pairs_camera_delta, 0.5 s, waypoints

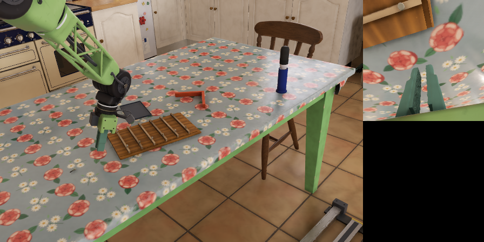R -271 97 1061, -24 92 32, 43 40 -81, 12. Base. Camera 633, -7 -86 -50

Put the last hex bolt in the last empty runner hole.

position x=-56 y=+28 z=-25 rotation rx=-15.5 ry=-20.6 rz=+23.3 | base forward=+0 left=+0 turn_left=+0.0
